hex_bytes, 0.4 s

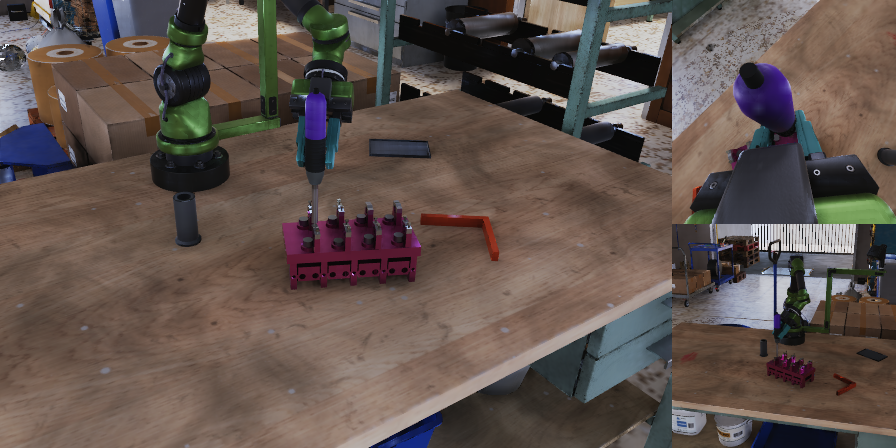R -22 408 922, -9 69 -72, -99 0 12, 33. Camera 631, 1 49 87, 100 -2 0

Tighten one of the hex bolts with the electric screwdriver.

800800800800800800FFF
